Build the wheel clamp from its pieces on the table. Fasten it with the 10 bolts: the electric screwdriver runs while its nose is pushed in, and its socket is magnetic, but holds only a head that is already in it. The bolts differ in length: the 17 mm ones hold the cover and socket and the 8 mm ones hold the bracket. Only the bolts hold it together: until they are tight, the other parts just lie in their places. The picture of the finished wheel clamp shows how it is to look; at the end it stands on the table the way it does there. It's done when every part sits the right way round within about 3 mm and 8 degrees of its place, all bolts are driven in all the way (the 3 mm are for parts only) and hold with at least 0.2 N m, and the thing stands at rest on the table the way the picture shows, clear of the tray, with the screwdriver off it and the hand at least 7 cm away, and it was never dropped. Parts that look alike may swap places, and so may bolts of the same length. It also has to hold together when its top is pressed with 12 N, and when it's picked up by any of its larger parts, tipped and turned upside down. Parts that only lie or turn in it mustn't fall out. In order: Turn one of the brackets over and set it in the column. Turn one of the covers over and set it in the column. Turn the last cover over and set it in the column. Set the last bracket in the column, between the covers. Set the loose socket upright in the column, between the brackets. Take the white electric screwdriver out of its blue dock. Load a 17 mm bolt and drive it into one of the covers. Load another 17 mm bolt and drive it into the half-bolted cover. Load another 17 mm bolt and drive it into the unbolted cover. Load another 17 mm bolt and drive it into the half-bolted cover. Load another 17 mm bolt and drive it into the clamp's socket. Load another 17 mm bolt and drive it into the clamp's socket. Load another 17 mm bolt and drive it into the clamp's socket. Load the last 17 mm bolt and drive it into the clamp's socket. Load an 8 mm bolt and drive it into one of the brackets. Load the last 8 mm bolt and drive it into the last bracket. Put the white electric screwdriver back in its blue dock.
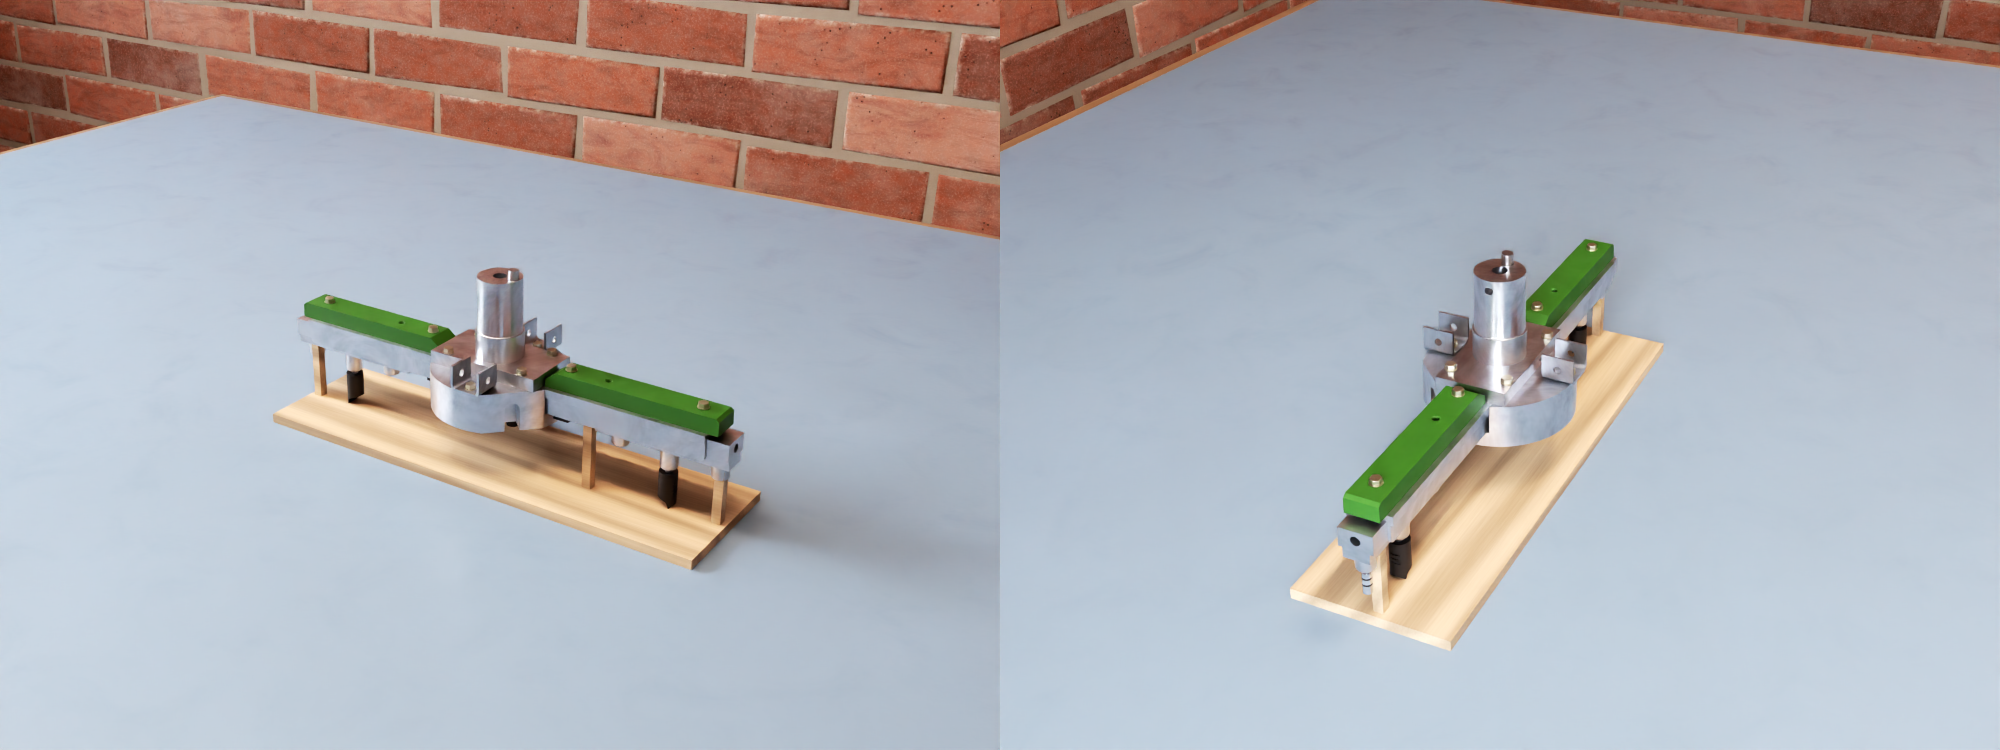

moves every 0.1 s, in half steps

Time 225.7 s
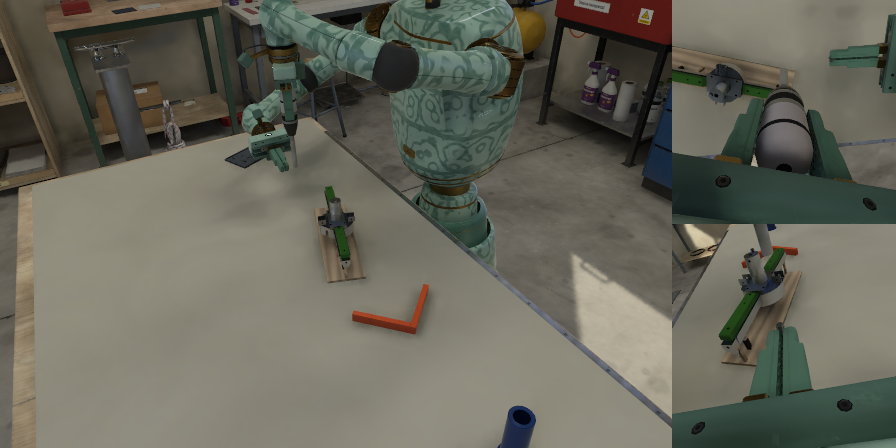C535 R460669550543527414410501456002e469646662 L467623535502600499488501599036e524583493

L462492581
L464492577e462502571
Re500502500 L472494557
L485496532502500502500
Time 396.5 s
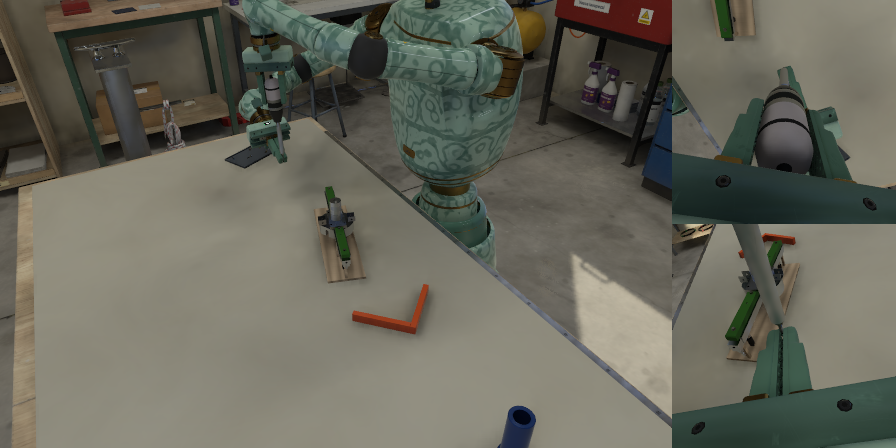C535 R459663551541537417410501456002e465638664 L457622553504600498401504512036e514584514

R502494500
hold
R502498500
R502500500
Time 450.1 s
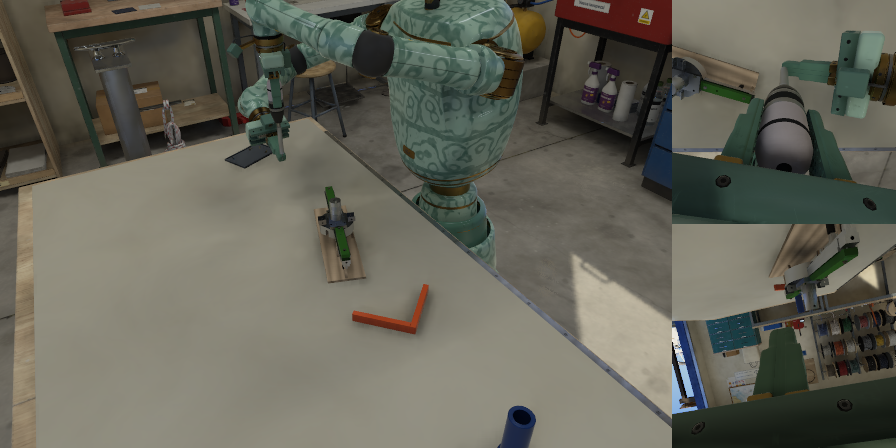C535 R458660549540541418590499544000e462630664 L458622551502600500476501597036e516581510

hold
hold
hold
hold
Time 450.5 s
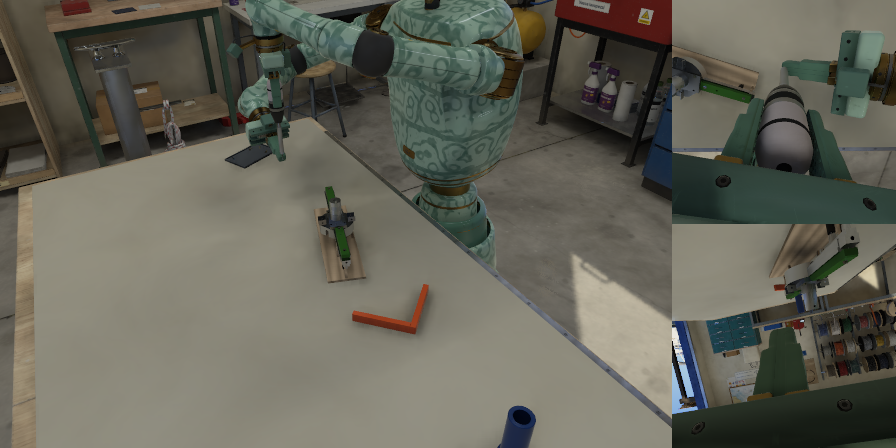C535 R458660549540541418590500544000e462630664 L458622551501600500476501597036e516581510

hold
hold
hold
hold
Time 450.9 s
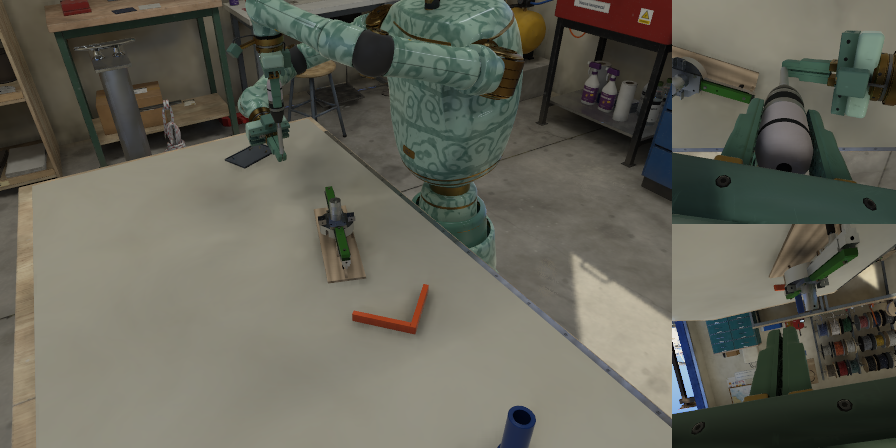C535 R458660549540541418590500544002e462630664 L458622551501600500477501597036e516581510

hold
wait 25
R502498502500500500515
R502498502500500500508
hold
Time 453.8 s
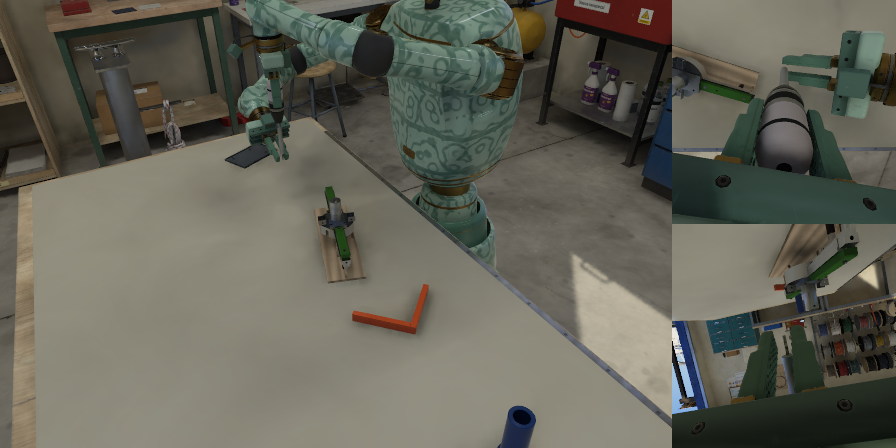C535 R458660549540541418590500544009e462630664 L458622551502600500476501597036e516581510

hold
hold
R496502510498498504500
R487504528496494512500
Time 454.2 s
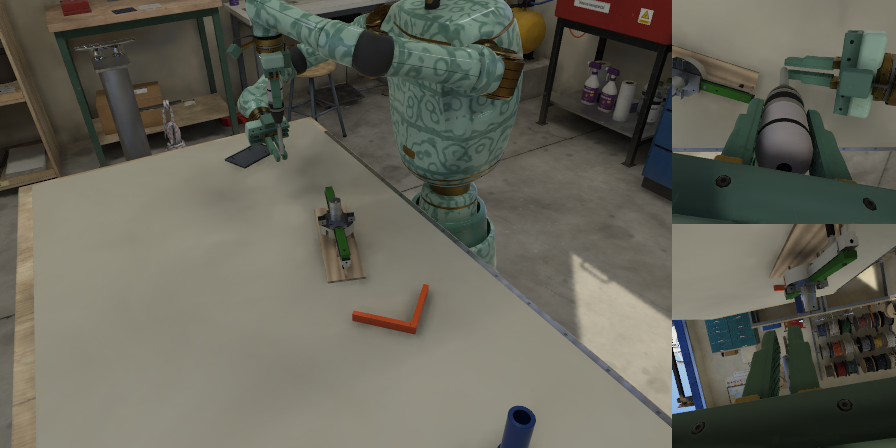C535 R458660551541541418589502545009e462631664 L458622551502600500476501597036e516581510

R481506535491488526500
R481508531485478544500
R481510527480472553500 L506488494
R481512525478472555500 L512474486
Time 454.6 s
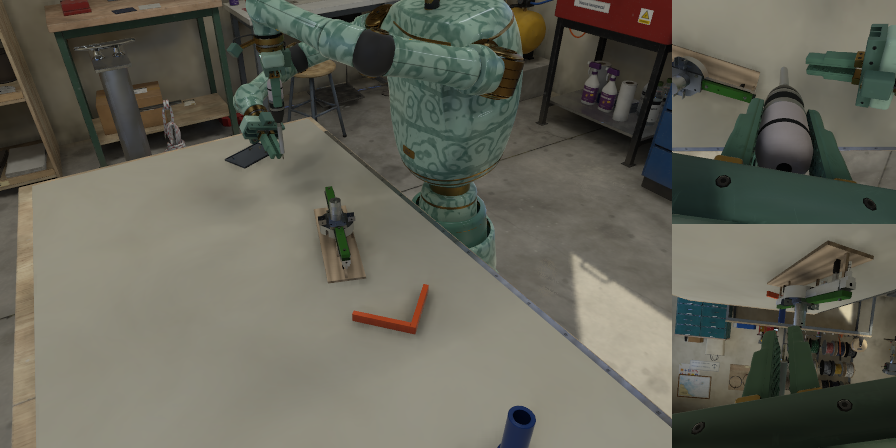C535 R453662558540545420574536557009e463630668 L459621550502600500476501597036e516581509

R483510528478472555500 L527476471
R483510530478470557500 L544490447
R481510527480468557500 L556500430
R479510525482468558500 L562502424
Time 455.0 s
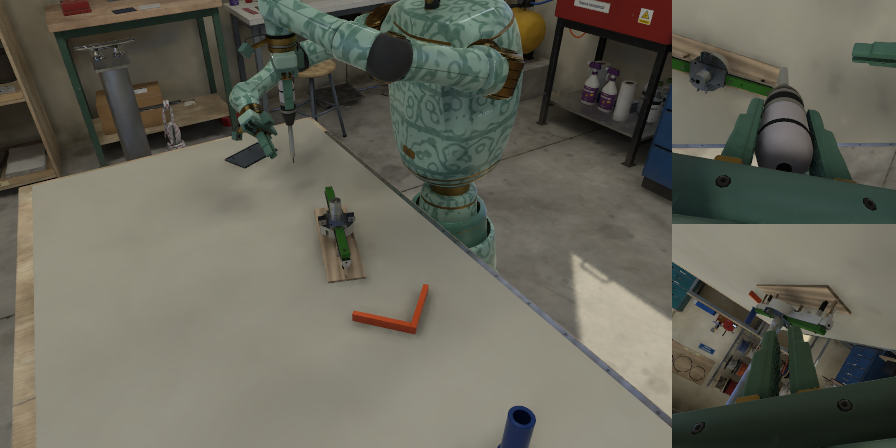C535 R450665564538549422537569562009e464630671 L468619538501600500477500597036e523580497

R479512529484468556500 L564502426
R479512533484466556500 L564502426
R477512533486464556500 L564502426
R477512531488464556500 L564502424
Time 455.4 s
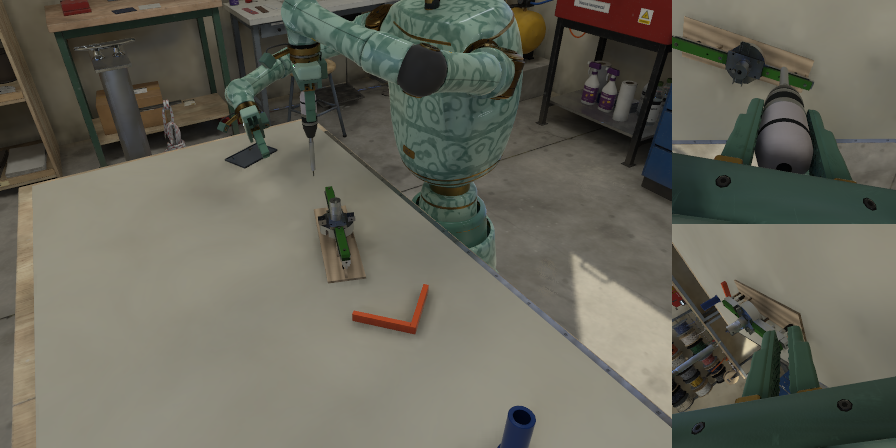C535 R445668572536557426489582557009e464629673 L482620522501600500477500597036e536581480

R477512533490462556500 L564502424e570514442
R475514537492460554500 L562502422500500498500
R475516539495460552500 L556510430
R473514539497460552500 L548522443
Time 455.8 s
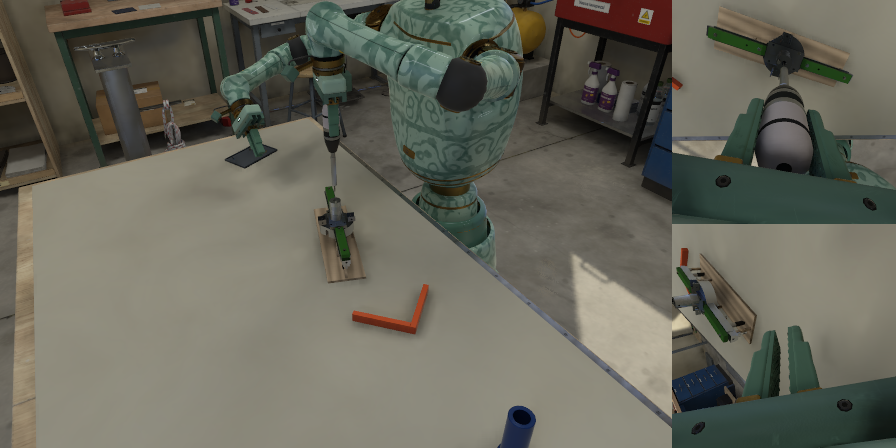C535 R439673580532567433442570542009e464626674 L494622506501600500476500597036e551584469

R471516541501456552500 L533534461
R471516543505454550500 L519542481
R469518545509454548500 L506546492
R467518547511454546500 L502544498
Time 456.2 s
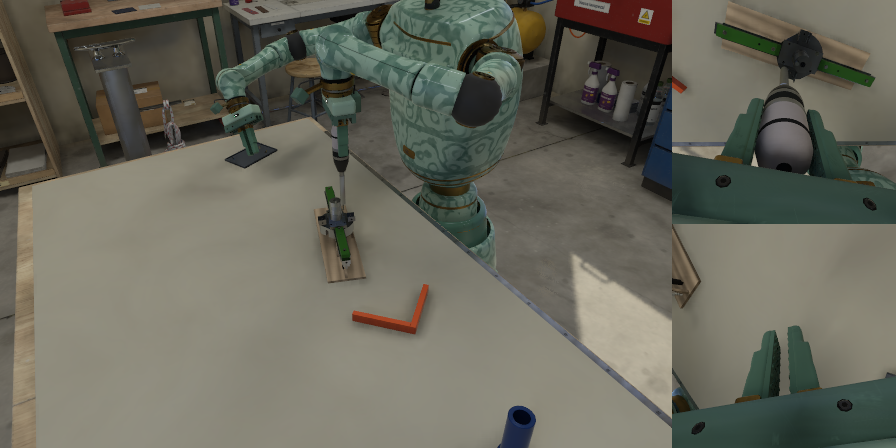C535 R432677590525580446410541518009e463622675 L497632502502600500476501597036e557590465

R467516549515454544500 L502538500
R465518551521452543500 L502534502
R462518553527452539500 L502522502
R460518557533454537500
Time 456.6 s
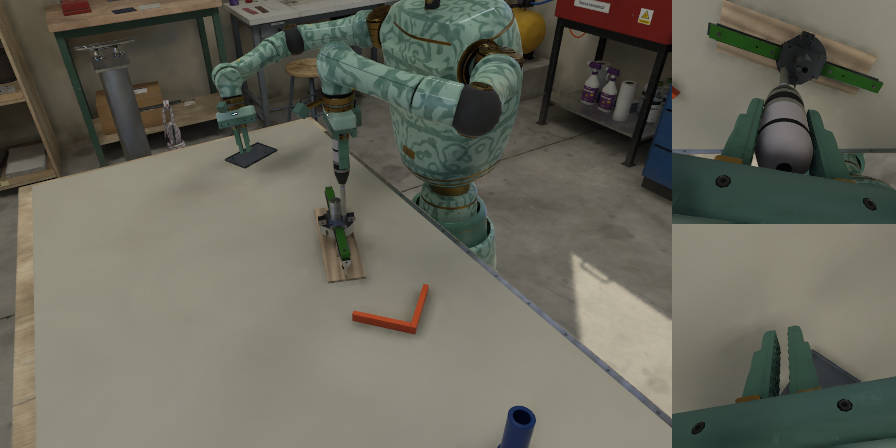C535 R423682603514594468401511487009e461617674 L497639502502600500476501597036e558594464

R460518561539458535500 L502498500
R460518561543460531500
R458516561549464529500
R456516563553470528500
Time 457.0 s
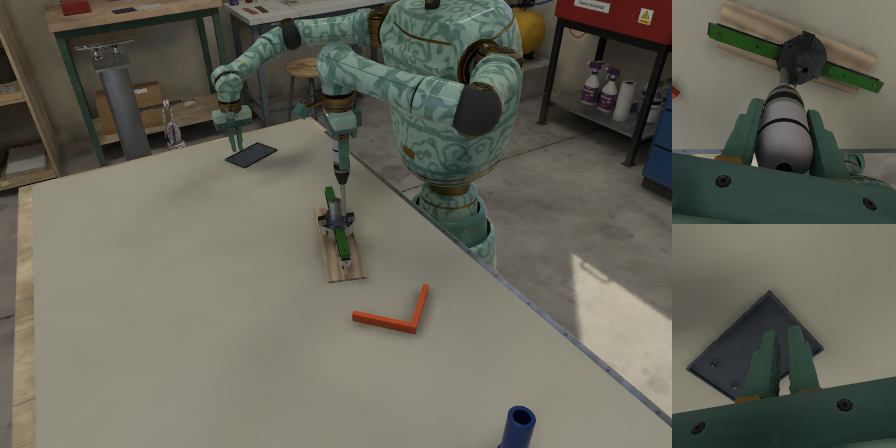C535 R413685617496600503408498460009e459612670 L497639502502600500476501597036e558594464

R458518561553474526500
R464522553547480521500
R475530535534488515500
R492534516
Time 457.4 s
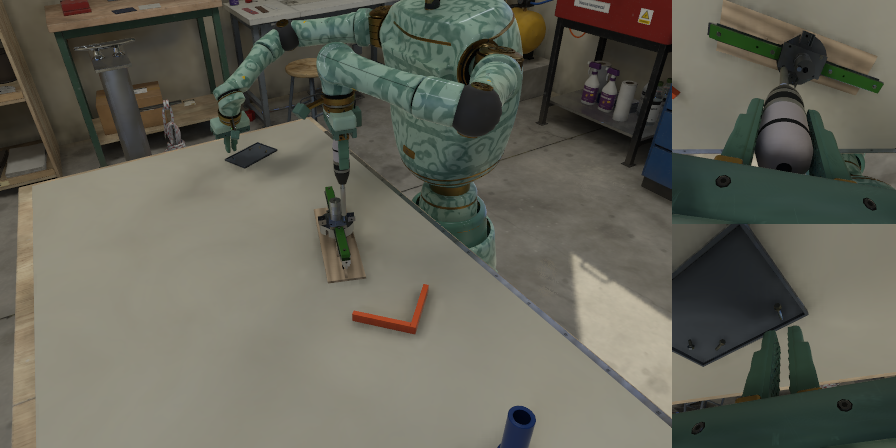C535 R406691627482594530415500448009e457611663 L497639502502600500476501597036e558594464

R500528504504498502500
hold
hold
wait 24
L502498500
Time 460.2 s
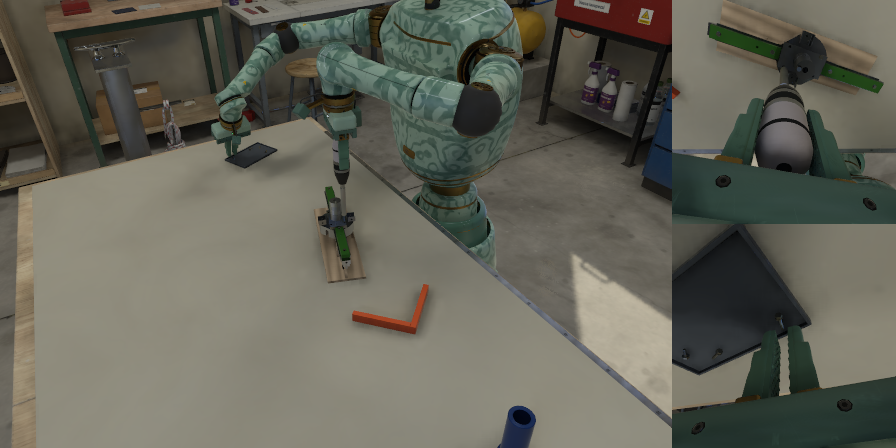C535 R406693627481593531415500448009e457613662 L497639502502600500476501597036e558594464

L502502500
L502506500
L502506500
hold
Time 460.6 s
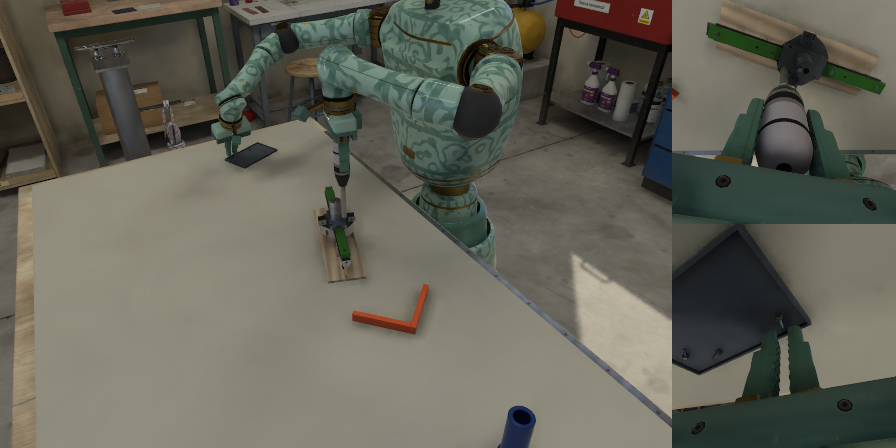C535 R406693627481593531415500448009e457613662 L498640502502600500476501597036e558595463

L500500502
L500498502
hold
hold
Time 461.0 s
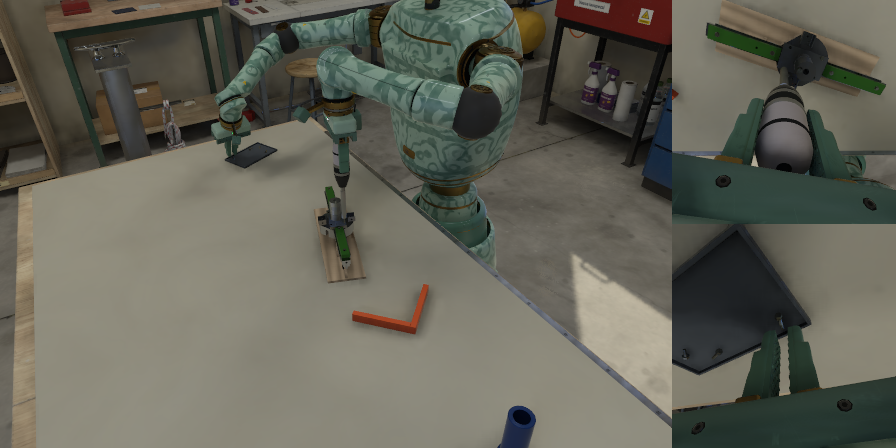C535 R406693627481593531415500448009e457613662 L497641502502600500476501597036e558595464

hold
hold
hold
hold
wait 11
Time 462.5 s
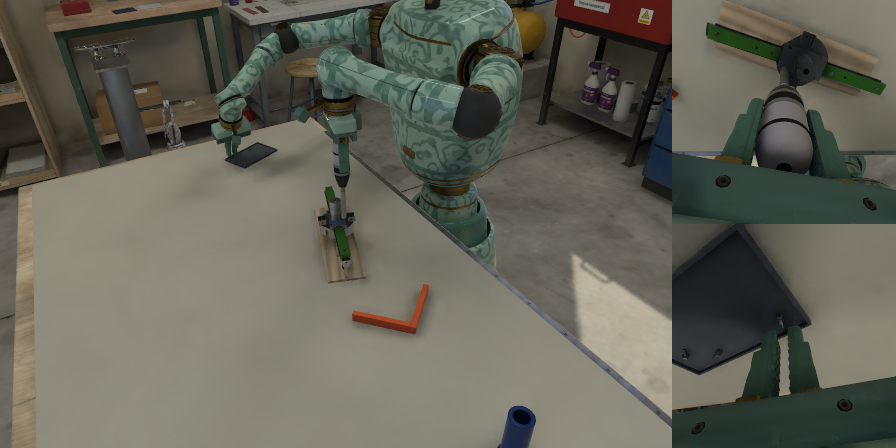C535 R406693627481593531415500448009e457613662 L497641502502600500476501597036e558595464

L502500500
L502504500
L502508500
L500508500
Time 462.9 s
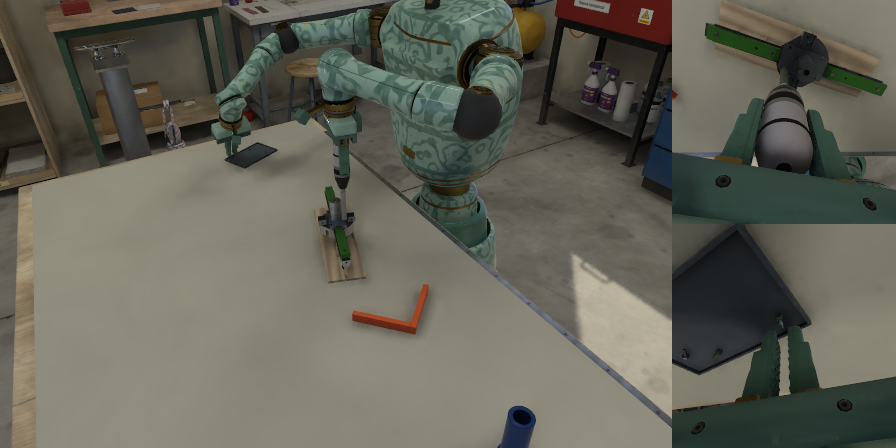C535 R406693627481593531415500448009e457613662 L497642502502600500476501597036e558596463

hold
hold
hold
L502498500
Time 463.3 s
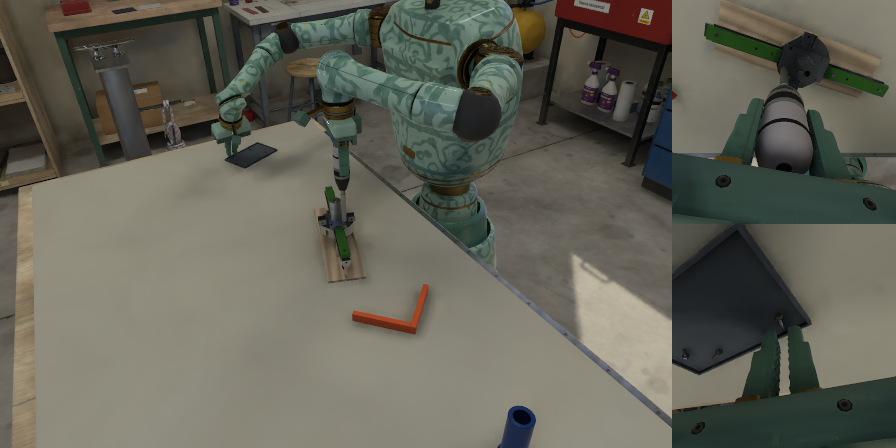C535 R406693627481593531415500448009e457613662 L497643502502600500476501597036e558596463

hold
hold
hold
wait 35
R502502500 L502500502
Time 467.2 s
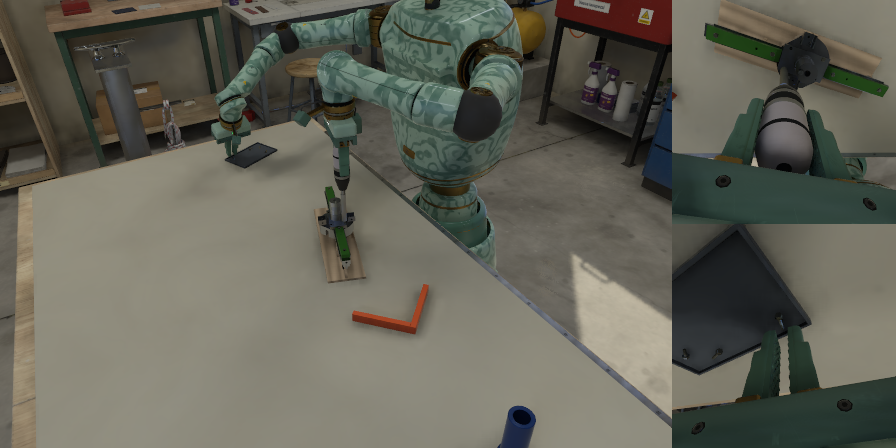C535 R406693627481593530415500448009e457613662 L497643502502600500476501597036e558597463

R502506500 L502504502
R502508500 L500508500
R500508500 L500510500
R500508500 L500510500
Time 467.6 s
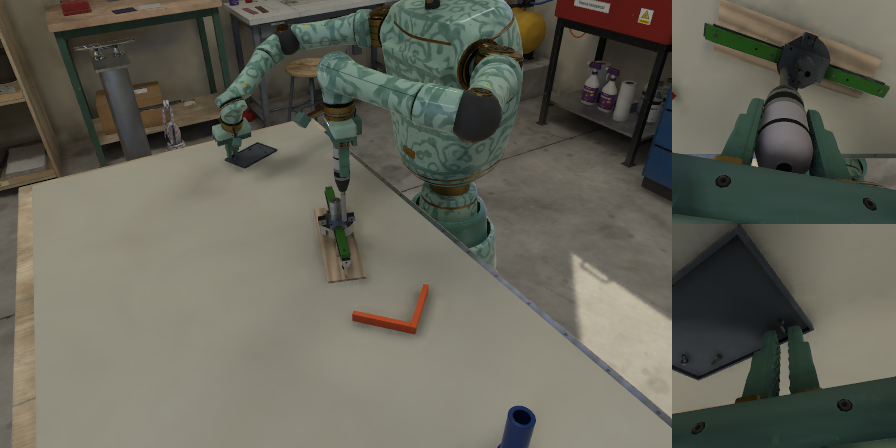C535 R406695627481593531415500448009e457614661 L497644502502600500476501597036e558597463

R502508500
R502508500
hold
L500506500502500500500
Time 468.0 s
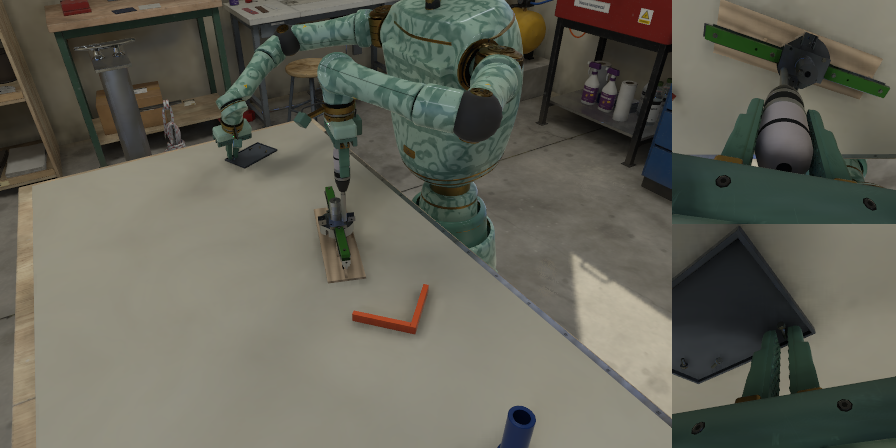C535 R406696627481593531415500448009e457614661 L497644502502600500476501597036e558597463

R500504500500502500500
hold
hold
hold
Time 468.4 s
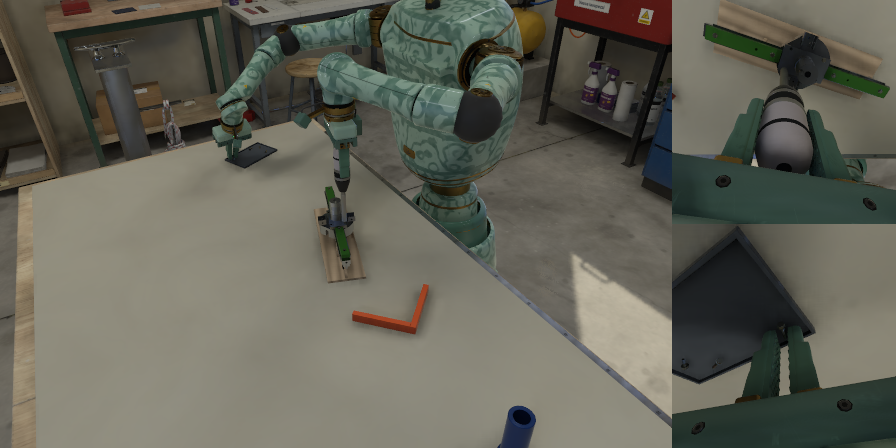C535 R406696627481593531414500449009e457614661 L497644502502600500476501597036e558597463

hold
hold
hold
hold
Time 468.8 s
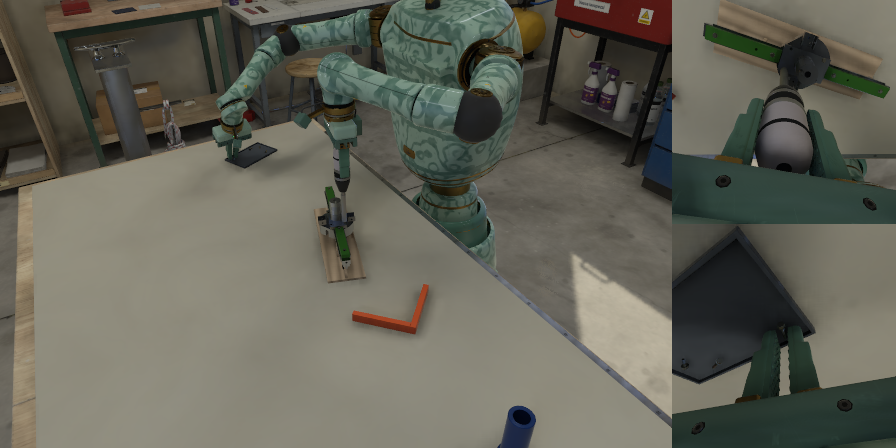C535 R406696627481593531414500449009e457614661 L497644502502600500476501597036e558597463

hold
hold
hold
hold
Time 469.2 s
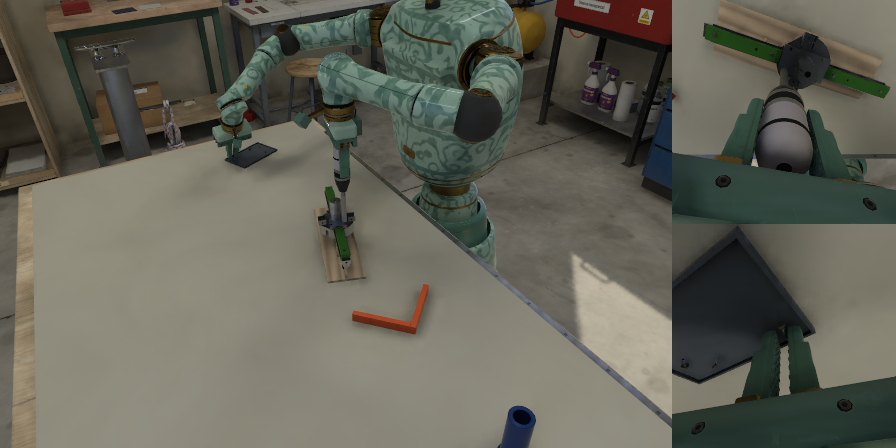C535 R406696627481593531414500449009e457614661 L497644502502600500476501597036e558597463

hold
hold
hold
hold
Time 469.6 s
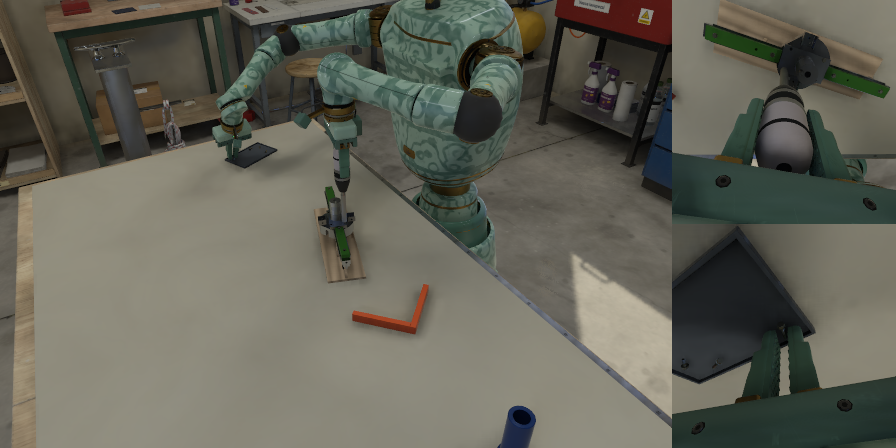C535 R406696627481593531414500449009e457614661 L497644502502600500476501597036e558597463

hold
hold
hold
hold
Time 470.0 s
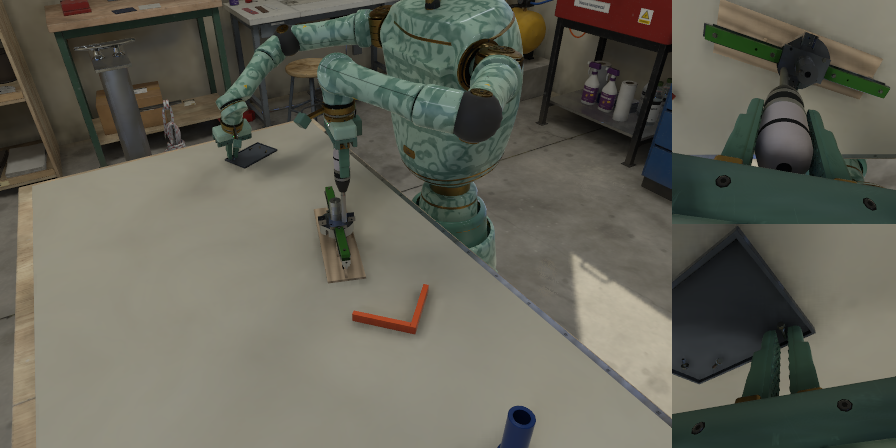C535 R406696627481593531414500449009e457614661 L497644502502600500476501597036e558597463

hold
hold
hold
hold
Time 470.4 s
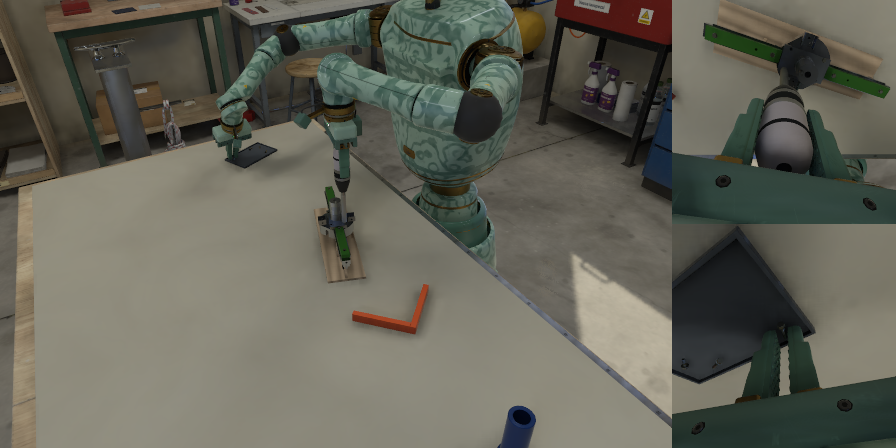C535 R406696627481593531414500449009e457614661 L497644502502600500476501597036e558597463

hold
hold
hold
R500504500500498500497
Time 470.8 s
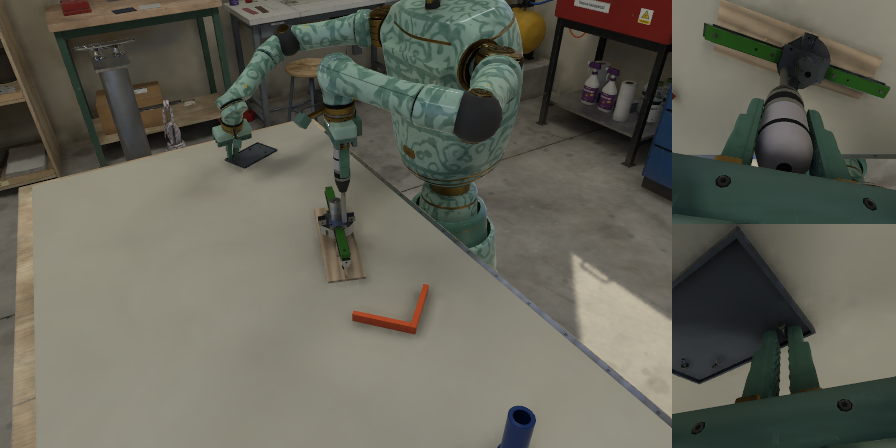C535 R406696627481593531414500448009e457614661 L497644502502600500476501597036e558597463

hold
L500506500
hold
hold
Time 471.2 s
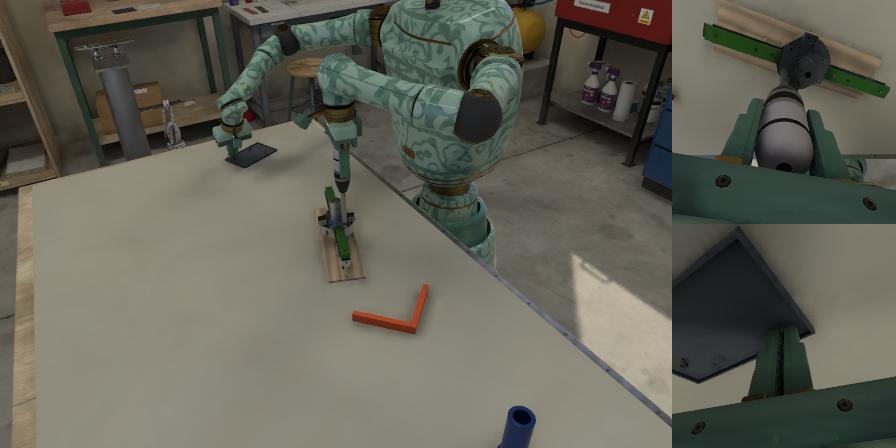C535 R406696627481593531415500448003e457614661 L497644502502600500476500597036e558597463

hold
R500504500500500500495
hold
hold
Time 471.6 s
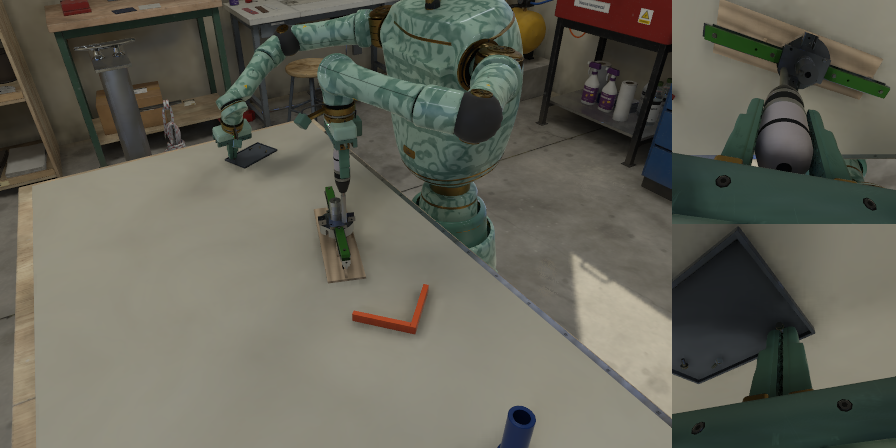C535 R406696627481593531415500448002e457614661 L497644502502600500476500597036e558597463

hold
L500504502
hold
hold
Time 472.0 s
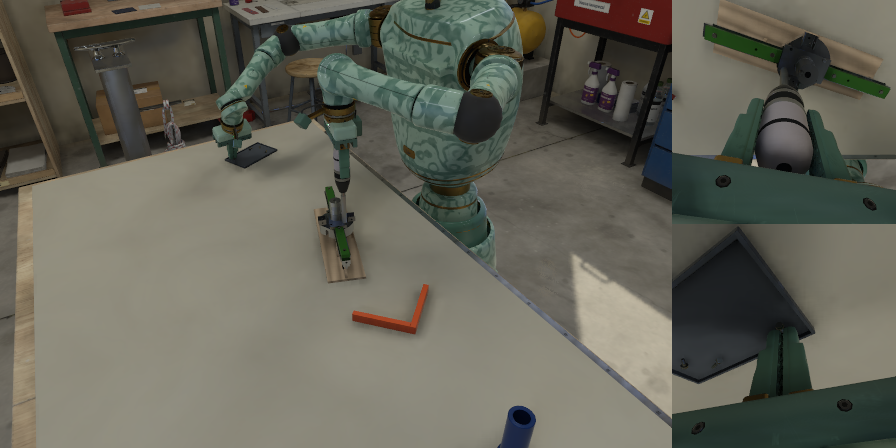C535 R406696627481593531415500448002e457614661 L497644502502600500476501597036e558597463

hold
hold
hold
hold
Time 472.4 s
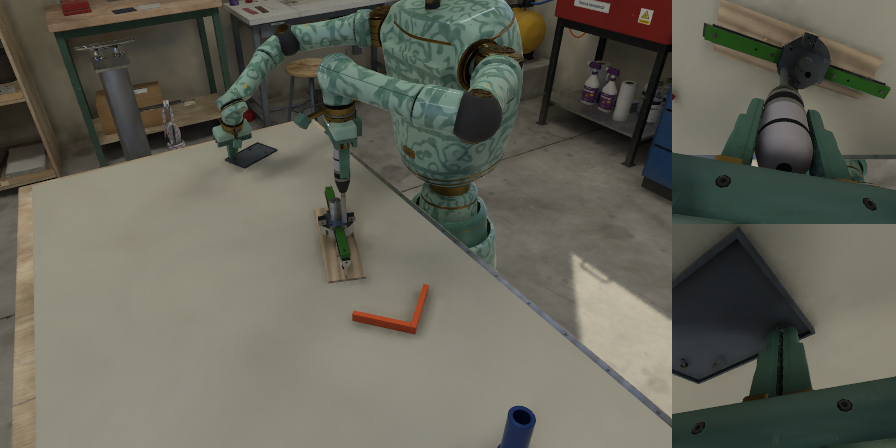C535 R406696627481593531415500448002e457614661 L497644502502600500476501597036e558597463

hold
hold
hold
hold
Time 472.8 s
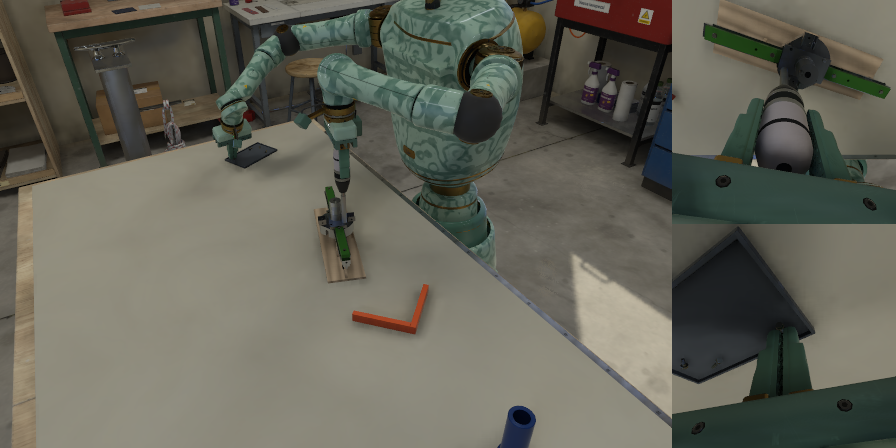C535 R406696627481593531415500448002e457614661 L497644502502600500476501597036e558597463

R500502500
R500484498498500500500 L500508500
R502462494496500498500 L500510498
R521452471484502492500
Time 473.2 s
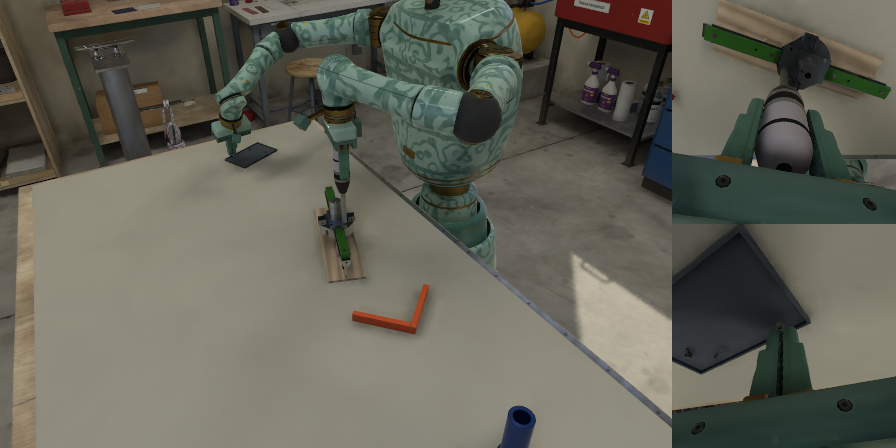C535 R407691626482594528414499448002e457612662 L497645502502600500476500597036e558598463

R542456443472502485500
R556466422461502481500
R565476408455502477500 L500508500
R569480402453502475500
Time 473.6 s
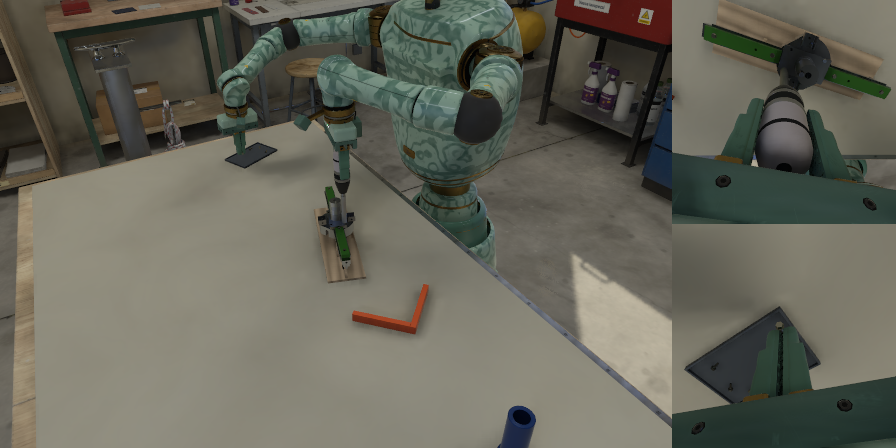C535 R420685607497600499414497450002e458611666 L497645502502600500476500597036e558598463

R569480402451504473500 L500508498
R569478404451504473500
R569476404451502475500
R569476404451502473500
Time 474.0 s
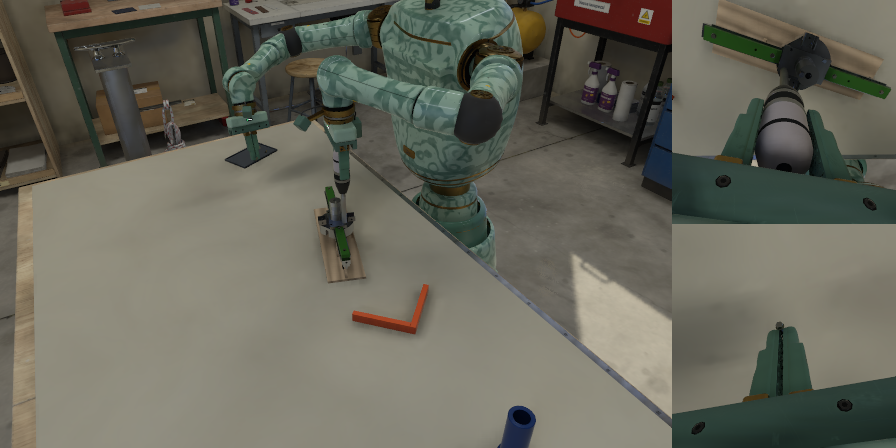C535 R435680586515592465412496453002e459617668 L497645502502600500476500597036e558598463

R569474404453502473500
R569472404453502473500
R567470406453502473500
R565470408453502473500 L500508500
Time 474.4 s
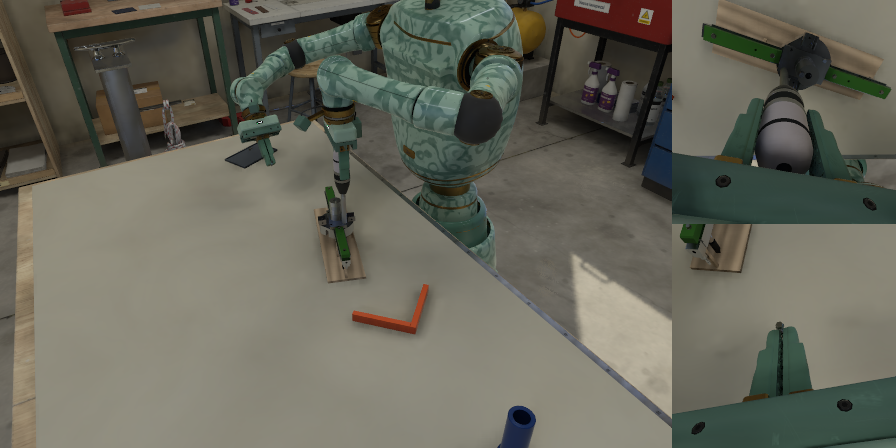C535 R450674565531571436411499455002e461627666 L497645502502600500476500597036e558598463

R562472414455502473500
R548478431463502479500
R533484453474502485500
R519490475486502492500
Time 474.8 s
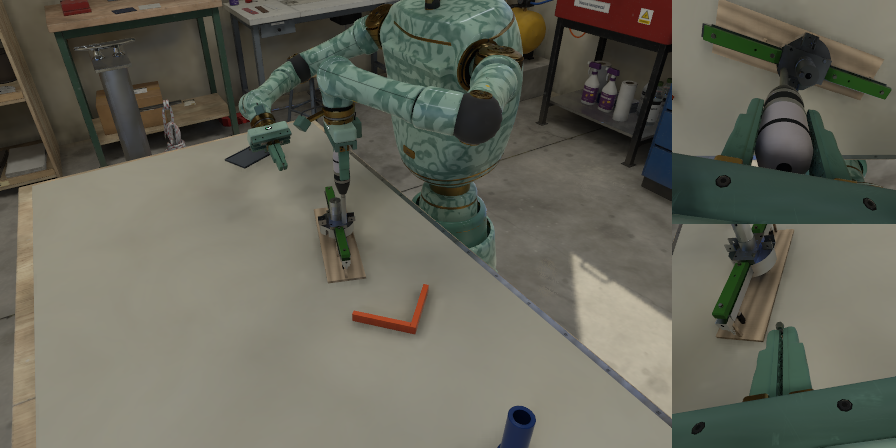C535 R459670551538549422410501456002e464637662 L497645502502600500476500597036e558598463

hold
L500508500
R500500500
hold
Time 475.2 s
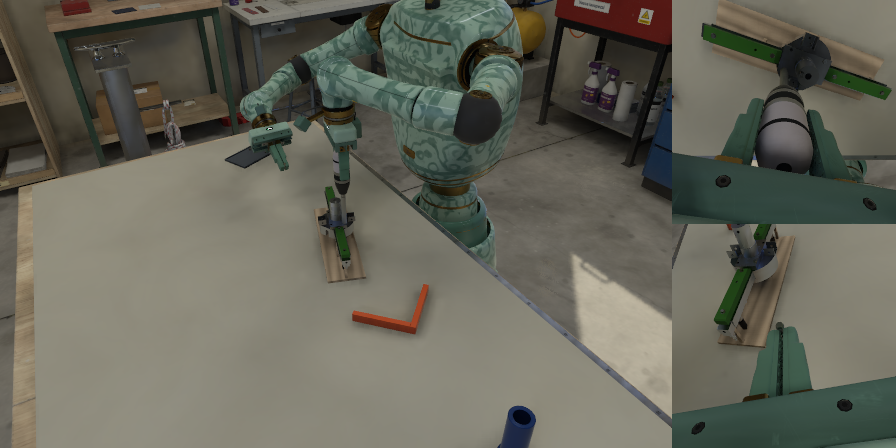C535 R459669551538548421410501457002e465638662 L497645502502600500476500597036e558598463

hold
hold
hold
hold
hold
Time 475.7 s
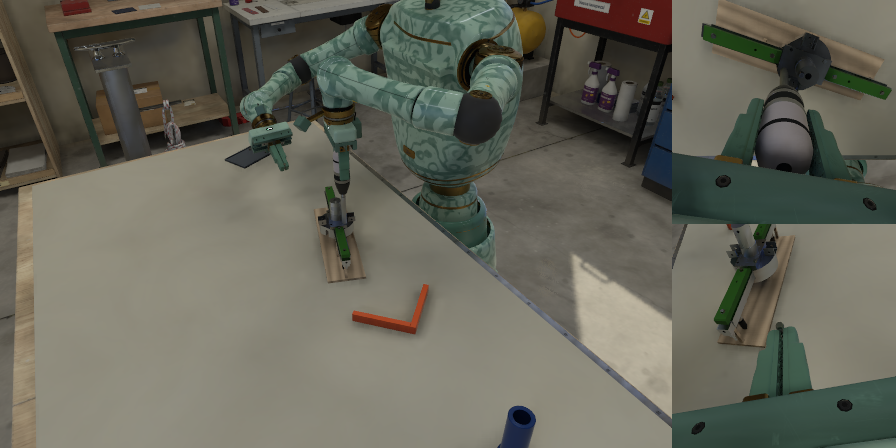C535 R459669551538548421410501456002e465638662 L497645502502600500476500597036e558598463

L502504498500498500500
L502498498500494500500
L502486498500492500500
L502474498500492500500
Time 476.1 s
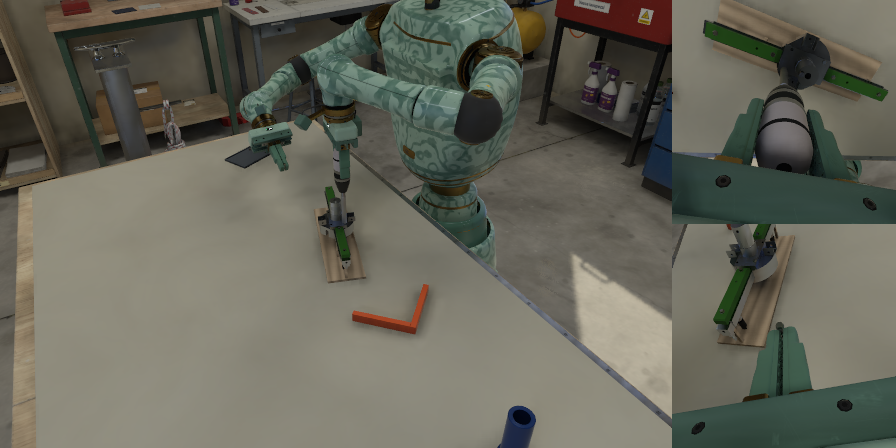C535 R459670551538548421410501457002e464638662 L497644501502600501472500596036e558598463

L502472500
L502482502
hold
hold
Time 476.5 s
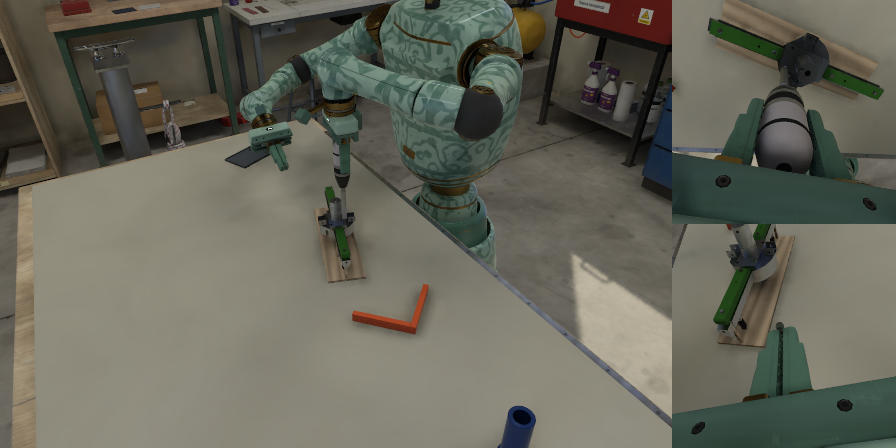C535 R459669551538548421410501457002e464638662 L498641501502600501471500596036e558596463

hold
hold
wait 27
L502492500
L502474500
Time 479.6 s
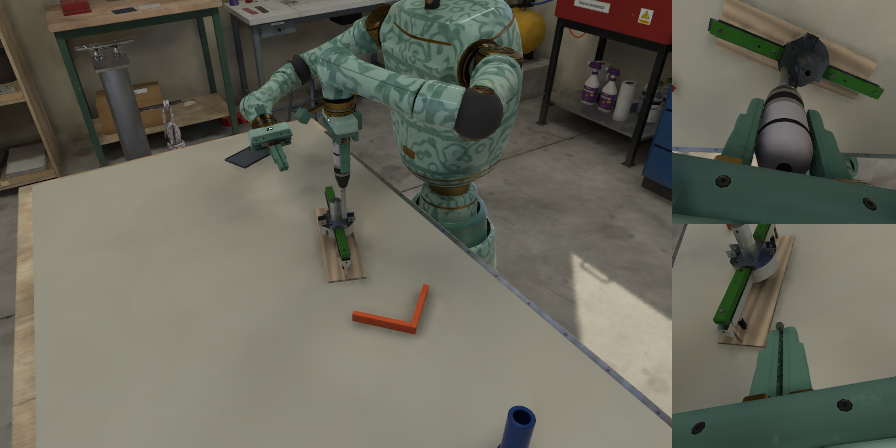C535 R459670551538548421410501456002e464638662 L498640501502600501471500596036e558596463

L502456502
L500442502
L494440508
L477446527500498500500
